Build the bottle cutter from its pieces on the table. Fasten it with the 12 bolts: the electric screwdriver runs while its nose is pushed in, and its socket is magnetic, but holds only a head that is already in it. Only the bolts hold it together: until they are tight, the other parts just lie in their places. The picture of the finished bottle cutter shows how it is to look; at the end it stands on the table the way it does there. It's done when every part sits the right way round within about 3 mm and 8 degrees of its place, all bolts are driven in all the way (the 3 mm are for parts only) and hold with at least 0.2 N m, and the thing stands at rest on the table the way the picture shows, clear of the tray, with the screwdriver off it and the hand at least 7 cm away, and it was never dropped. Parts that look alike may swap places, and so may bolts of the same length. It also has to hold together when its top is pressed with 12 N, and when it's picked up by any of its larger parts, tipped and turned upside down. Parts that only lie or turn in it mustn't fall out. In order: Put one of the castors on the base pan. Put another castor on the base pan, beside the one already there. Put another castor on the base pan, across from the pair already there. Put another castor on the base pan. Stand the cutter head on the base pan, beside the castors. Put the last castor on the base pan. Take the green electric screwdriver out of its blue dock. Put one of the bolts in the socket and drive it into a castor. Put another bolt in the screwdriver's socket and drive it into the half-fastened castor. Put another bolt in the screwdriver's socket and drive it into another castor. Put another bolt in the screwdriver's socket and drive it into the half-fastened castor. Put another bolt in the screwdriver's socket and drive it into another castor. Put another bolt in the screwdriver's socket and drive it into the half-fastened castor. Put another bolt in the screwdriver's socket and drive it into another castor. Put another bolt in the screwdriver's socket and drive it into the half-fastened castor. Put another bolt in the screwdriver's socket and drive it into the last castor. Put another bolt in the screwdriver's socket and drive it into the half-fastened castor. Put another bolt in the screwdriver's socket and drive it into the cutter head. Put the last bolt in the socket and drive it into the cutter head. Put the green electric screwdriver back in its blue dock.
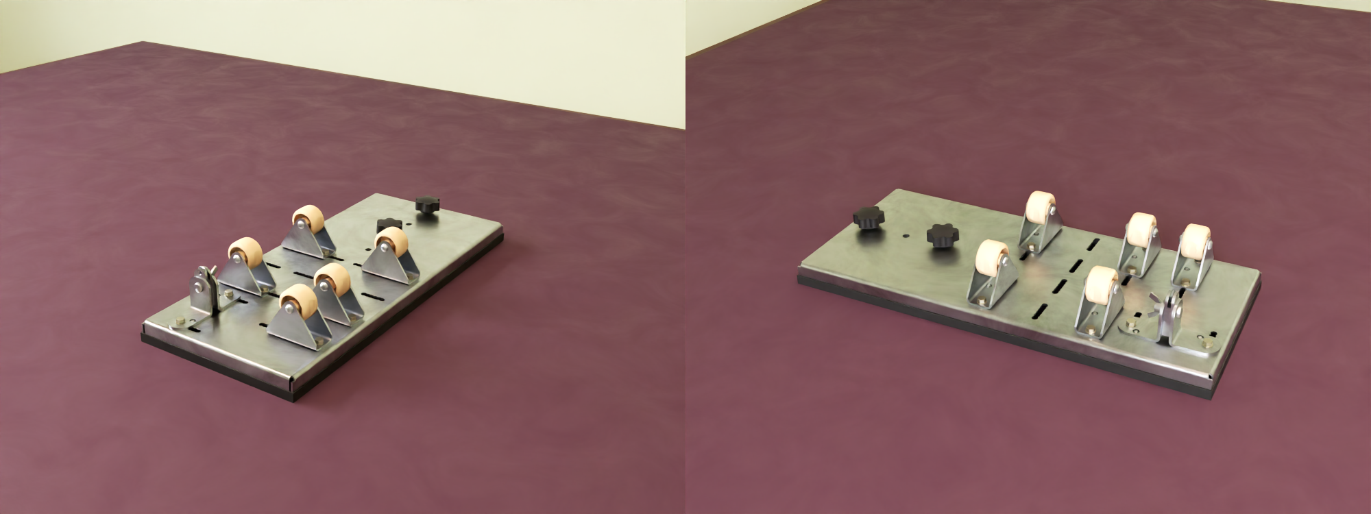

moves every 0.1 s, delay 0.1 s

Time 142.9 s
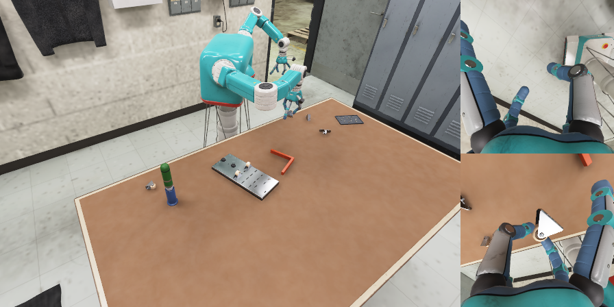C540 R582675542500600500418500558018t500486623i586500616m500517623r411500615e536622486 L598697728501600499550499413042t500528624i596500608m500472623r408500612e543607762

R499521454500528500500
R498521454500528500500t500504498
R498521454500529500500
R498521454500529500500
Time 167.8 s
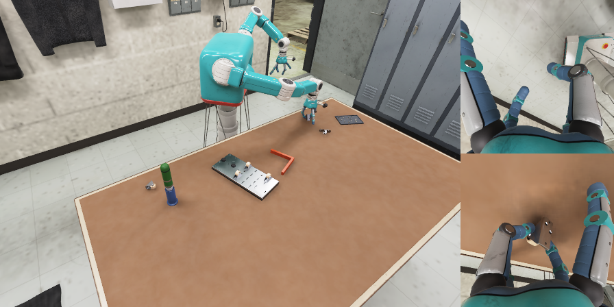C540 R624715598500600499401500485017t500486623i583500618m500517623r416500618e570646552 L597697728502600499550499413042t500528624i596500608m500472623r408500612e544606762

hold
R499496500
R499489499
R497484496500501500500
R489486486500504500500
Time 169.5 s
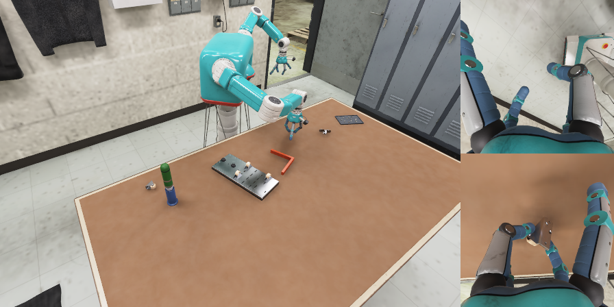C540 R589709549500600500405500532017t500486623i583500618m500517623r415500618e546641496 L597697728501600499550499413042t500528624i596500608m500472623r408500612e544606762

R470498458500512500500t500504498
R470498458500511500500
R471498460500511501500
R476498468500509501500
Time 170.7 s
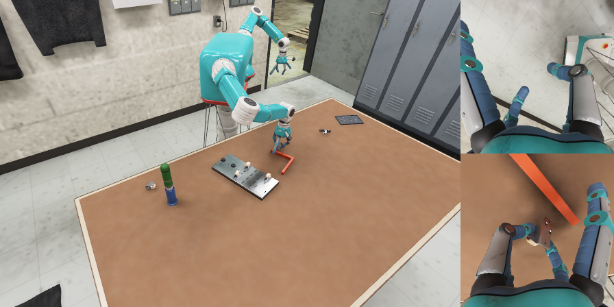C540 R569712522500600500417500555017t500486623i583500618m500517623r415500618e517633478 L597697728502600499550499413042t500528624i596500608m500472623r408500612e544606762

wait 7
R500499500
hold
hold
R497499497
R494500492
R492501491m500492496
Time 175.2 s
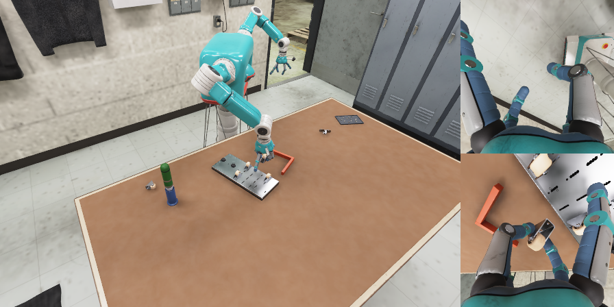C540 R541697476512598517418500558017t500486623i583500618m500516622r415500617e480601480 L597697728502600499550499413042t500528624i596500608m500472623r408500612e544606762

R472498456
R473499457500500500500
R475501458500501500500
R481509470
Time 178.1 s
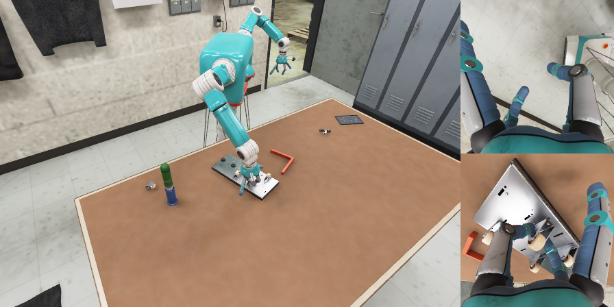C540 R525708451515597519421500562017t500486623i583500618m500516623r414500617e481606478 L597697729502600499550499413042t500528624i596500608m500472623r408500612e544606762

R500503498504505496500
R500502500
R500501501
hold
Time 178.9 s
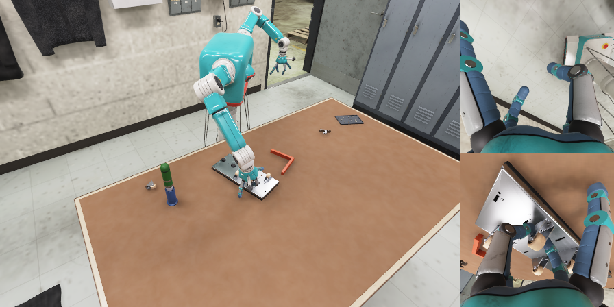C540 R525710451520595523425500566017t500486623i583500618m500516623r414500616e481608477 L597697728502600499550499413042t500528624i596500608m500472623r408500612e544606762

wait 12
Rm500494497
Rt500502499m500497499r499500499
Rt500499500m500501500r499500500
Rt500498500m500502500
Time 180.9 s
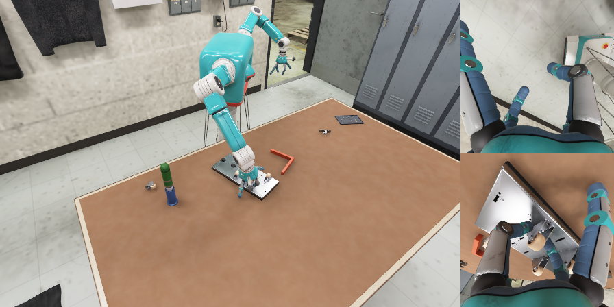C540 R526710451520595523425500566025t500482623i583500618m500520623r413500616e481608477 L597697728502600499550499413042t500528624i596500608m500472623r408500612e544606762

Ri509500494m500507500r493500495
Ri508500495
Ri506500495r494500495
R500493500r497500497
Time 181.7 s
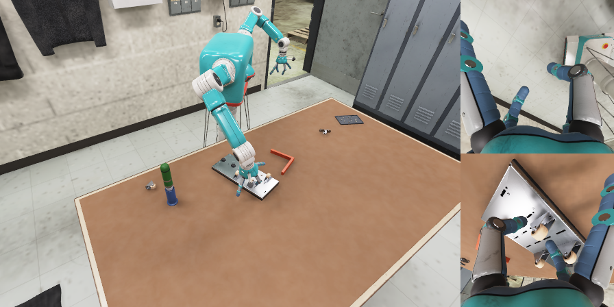C540 R526705450520595522425500566043t500472623i595500609m500528623r405500609e480606478 L597697729502600499550499413042t500528624i596500608m500472623r408500612e544606762

R500487500
R500491500
R500494500
R499496500
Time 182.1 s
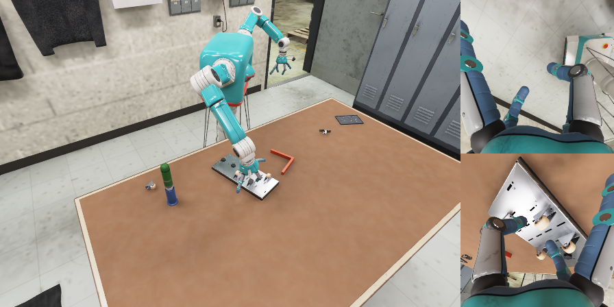C540 R526700451520595523425500566043t500472623i596500608m500528623r404500609e479602479 L597697728502600499550499413042t500528624i596500608m500472623r408500612e544606762

hold
hold
hold
hold
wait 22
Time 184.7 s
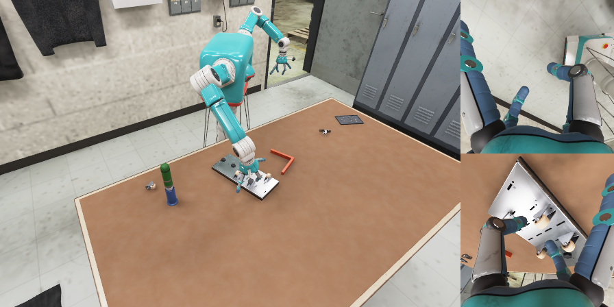C540 R525700451520595523425500566043t500472623i596500608m500528623r404500609e479602480 L597697728502600499550499413042t500528624i596500608m500472623r408500612e544606762

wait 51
R500496500
R500489500
R500484500
R500485500
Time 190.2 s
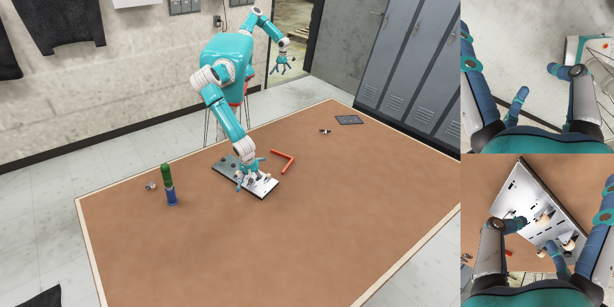C540 R525698450520595523425500566043t500472623i596500608m500528623r404500609e478601480 L597697728502600499550499413042t500528624i596500608m500472623r408500612e544606762

R500489500
R500493500
R500495500
hold
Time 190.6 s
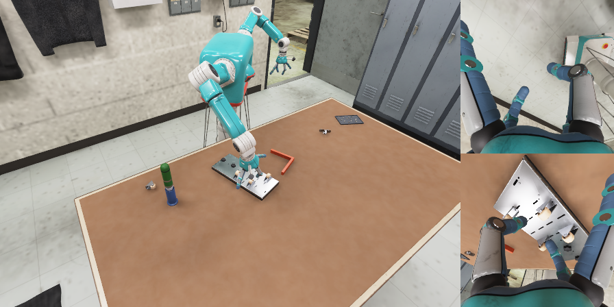C540 R526694450520595523425500566043t500472623i596500608m500528623r404500609e477599481 L597697728502600499550499413042t500528624i596500608m500472623r408500612e544606762

hold
hold
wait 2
R500498501 L498499501 B502500504
R507498502500499500500 L494499505500499500500 B507500516
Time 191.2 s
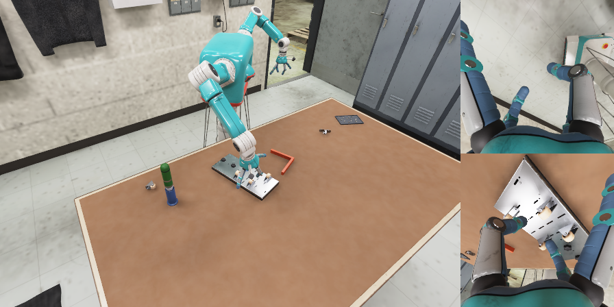C540 R526693450520595523425500566043t500472623i596500608m500528623r404500609e477599481 L597697728502600499550499413042t500528624i596500608m500472623r408500612e544606762

R522498503500497500500 L487499512500496500500 B514500535
R537499507500494501500 L479499519500494500500 B521501551
R541499511500493501500 L475499520500493500500 B525501561
R532499510500494500500 L477499516500494500500 B526502563
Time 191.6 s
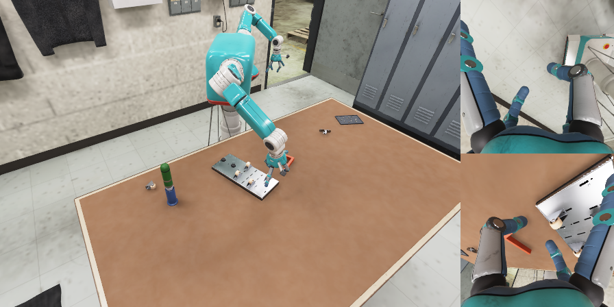C540 R561693456516595526415500553043t500472623i596500608m500528623r404500609e497602478 L586697742502600500563499423042t500528624i596500608m500472623r408500612e532604765

R517499507 L486498508 B524503556
R498498501500501500500 L502499501500501500500 B518504539
R476498492500504500500 L518498494500504500500 B511505519
R460498484500507499500 L529497489500507500500
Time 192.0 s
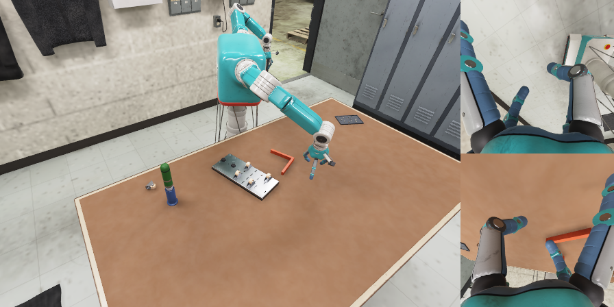C540 R599694468511595528407500537043t500472623i596500608m500528623r404500609e535606476 L572697754502600500576499435042t500528624i596500608m500472623r408500612e511602765

R460498484500507499500 L529498489500507500500
R472498490500505500500 L520499492500505500500
R487499496 L510498495
R495499498 L504498498
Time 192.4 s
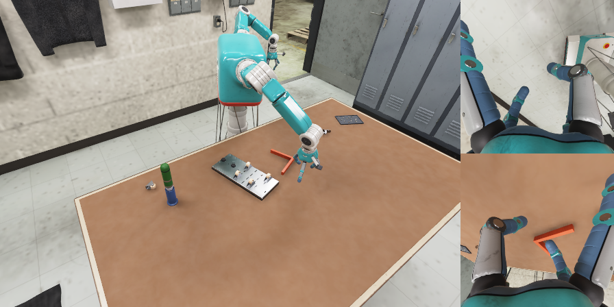C540 R586693463514595527411500545043t500472623i596500608m500528623r404500609e531598479 L583697750502600500570499429042t500528624i596500608m500472623r408500612e522605767

hold
hold
hold
R500498500
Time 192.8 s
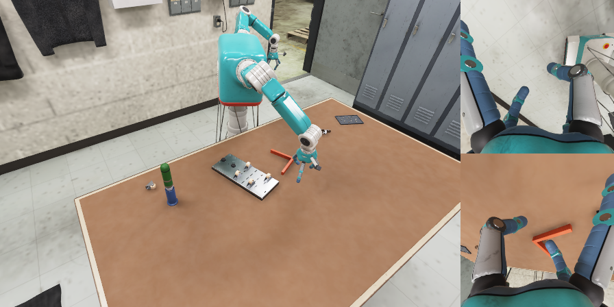C540 R586694463513595527411500545043t500472623i596500608m500528623r404500609e531598479 L584697750502600500570499429042t500528624i596500608m500472623r408500612e523606767

hold
R499499500 B500500500
hold
L501499500
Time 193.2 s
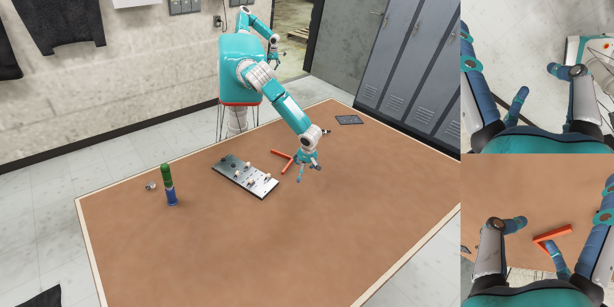C540 R586694463514595527411500545043t500472623i596500608m500528623r404500609e531598479 L585697750502600500570499429042t500528624i596500608m500472623r408500612e524606767

hold
R500498502
R507499511499499500500 L499499500
R513500521498498500500
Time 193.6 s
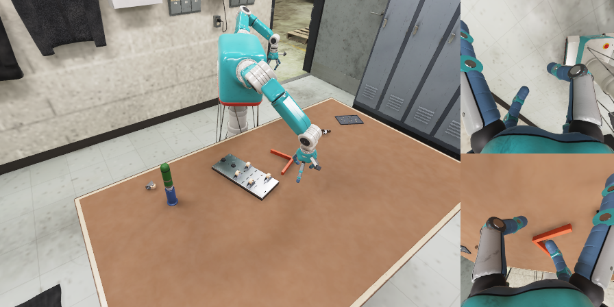C540 R586694463513595527411500545043t500472623i596500608m500528623r404500609e531598479 L584697750502600500570499429042t500528624i596500608m500472623r408500612e524606767

R519501530497498501500
R523503537497497501500
R526503542496496501500
R527502545496497501500 L500498500
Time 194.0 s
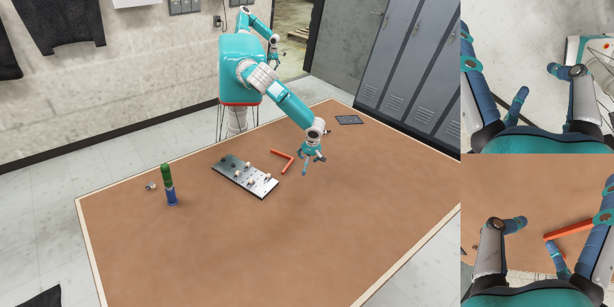C540 R594695477511597523409501541043t500472623i596500608m500528623r404500609e533599478 L584697750502600500570499429042t500528624i596500608m500472623r408500612e523606767

R527501545496497501500
R526502545496497501500
R527503545496496501500
R526502544496496501500
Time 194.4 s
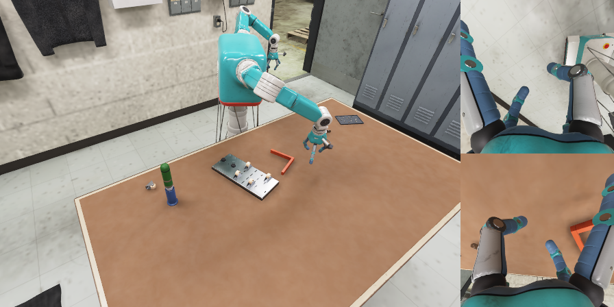C540 R606697497509598517407502536043t500472623i596500608m500528623r404500609e539607476 L584697750502600500570499429042t500528624i596500608m500472623r408500612e523606767

R526502545496497501500
R526502546496497501500
R527502545496497501500e540530510
R527502544496496501500
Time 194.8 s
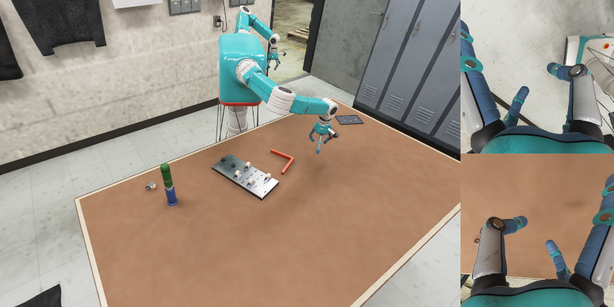C540 R618699516506599511405502531043t500472623i596500608m500528623r404500609e552621477 L584697750502600500570499429042t500528624i596500608m500472623r408500612e523606767

R526502545496496502500
R526502545496496502500
R526502545496496501500
R526502545497497501500
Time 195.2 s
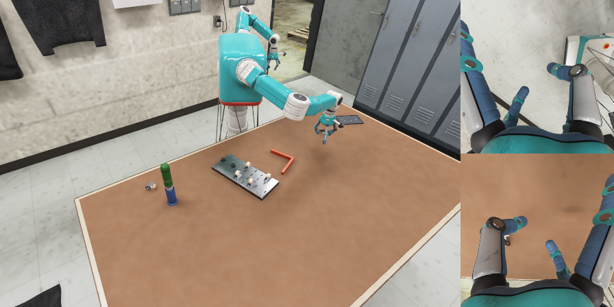C540 R630700535503600506403502525043t500472623i596500608m500528623r404500609e571633485 L584697750502600500570499429042t500528624i596500608m500472623r408500612e523606767

R526501545497497502500
R524501542496496502500
R520501534497497501500
R514502525498498500500
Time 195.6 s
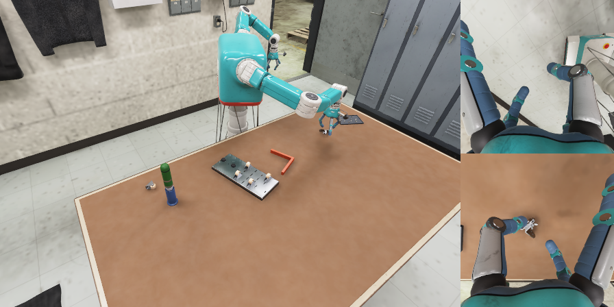C540 R640702554500600501402500520043t500472623i596500608m500528623r404500609e588639501 L584697750502600500570499429042t500528624i596500608m500472623r408500612e523606767

R508505513
R503506505
R500505501
R499503500
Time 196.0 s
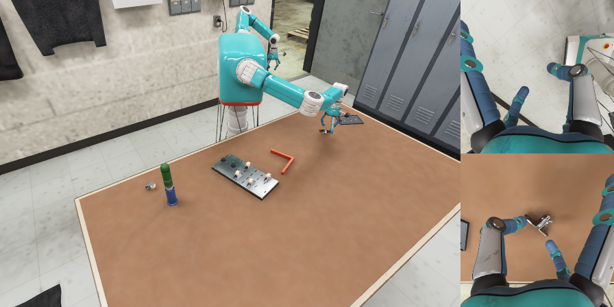C540 R644704559500600499402500519043t500472623i596500608m500528623r404500609e593642508 L584697750502600500570499429042t500528624i596500608m500472623r408500612e523606767

hold
R499499499 L500498500
hold
hold
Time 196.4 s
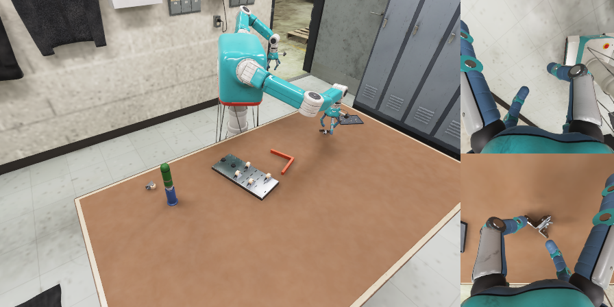C540 R644705559500600499402500519043t500472623i596500608m500528623r404500609e593642508 L584697750502600500570499429042t500528624i596500608m500472623r408500612e523606767

hold
hold
hold
hold
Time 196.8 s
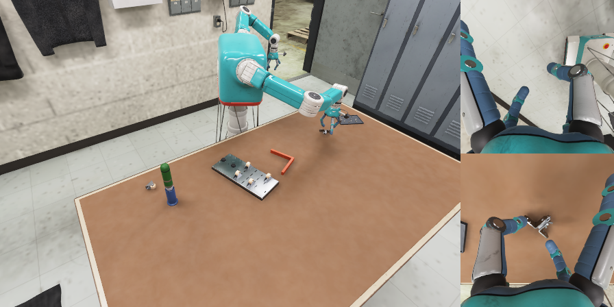C540 R644705559500600499402500519043t500472623i596500608m500528623r404500609e593642508 L584697750502600500570499429042t500528624i596500608m500472623r408500612e523606767

hold
R499499501t500506500m500496500
R496505503
R492512506m500496500
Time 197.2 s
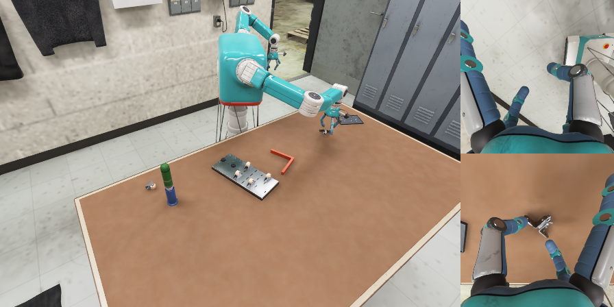C540 R644706559500600499402501519039t500475623i596500608m500526623r404500609e593642508 L584697750502600500570499429042t500528624i596500608m500472623r408500612e523606767

R493512505t500502499m500499500
R495510503t500508497i499500501m500490497r502500502
R498508501t500514494i497500503m500481492r505500504
R499506501t500517492i495500504m500476488
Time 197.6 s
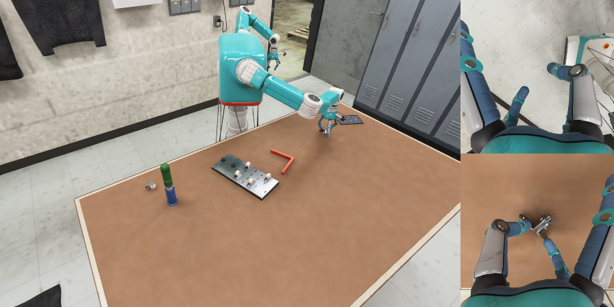C540 R641711561500600499402500519026t500481622i596500609m500520622r404500609e592645509 L584697750502600500570499429042t500528624i596500608m500472623r408500612e523606767

R500502503t500494503i501500499m500505503r498500499
R501500505t500488505
R501499505
R500501504t500488503m500511503
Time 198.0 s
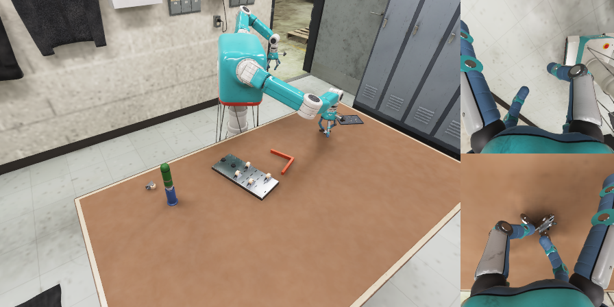C540 R642712562501600499402501519018t500484621i595500609m500515621r405500609e593646510 L584697750502600500570499429042t500528624i596500608m500472623r408500612e523606767

R500503504t500485502m500515502
R500504504t500485502m500517502
R500504503t500486502m500515502
R501500503t500499501m500503501
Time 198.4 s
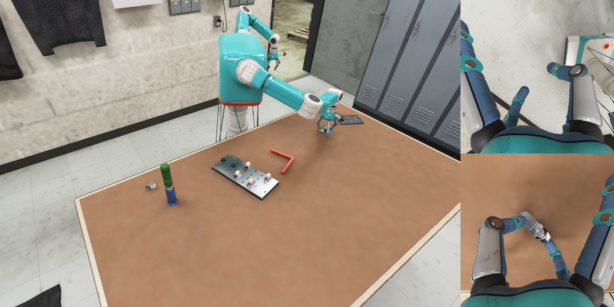C540 R642714564500600499402500519046t500469623i596500608m500529623r404500609e593647512 L584697750502600500570499429042t500528624i596500608m500472623r408500612e523606767

R500499503t500504500m500498500
R500496503m500496500
R500488501
R500480500500499500500t500502500
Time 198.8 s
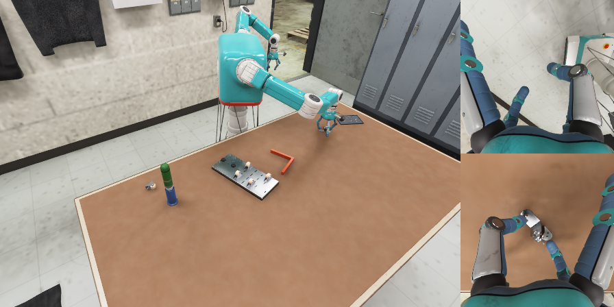C540 R642713565500600499402500519045t500471623i596500608m500529623r404500609e594648513 L584697750502600500570499429042t500528624i596500608m500472623r408500612e523606767

R500479500500496500500m500499500
R499484501500490500500
R500489501500480500500
R501494500500472500500
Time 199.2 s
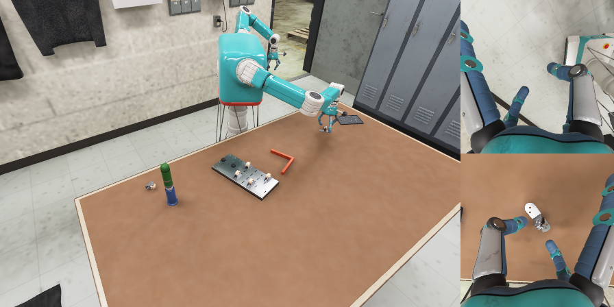C540 R642706566501600499400501508042t500473623i596500608m500528623r404500609e595644512 L584697750502600500570499429042t500528624i596500608m500472623r408500612e523606767

R502496500500467500500
R502496501500465500500
R502495502500465500500
R501495501500465500500
